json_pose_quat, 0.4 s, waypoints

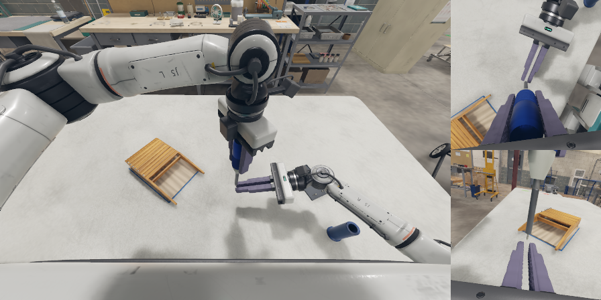R 366 -47 117, 0 96 -29, 100 0 -1, 9. L 365 -35 276, 0 0 -100, -87 -49 0, 37. Base. Head 0 52. Camera 145 0 610, 62 0 -79, 0 -100 0
{"right": {"position": [0.366, -0.047, 0.117], "rotation": [0.423, -0.569, -0.566, -0.421], "gripper": 0.009}, "left": {"position": [0.365, -0.035, 0.276], "rotation": [0.000, 0.863, -0.505, 0.000], "gripper": 0.037}, "base": [0.000, 0.000, 0.000], "head": [0.002, 0.907]}

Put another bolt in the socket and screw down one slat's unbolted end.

{"right": {"position": [0.373, -0.115, 0.117], "rotation": [0.442, -0.699, -0.475, -0.302], "gripper": 0.010}, "left": {"position": [0.398, 0.009, 0.278], "rotation": [0.001, 0.904, -0.428, 0.001], "gripper": 0.000}, "head": [0.003, 0.909]}
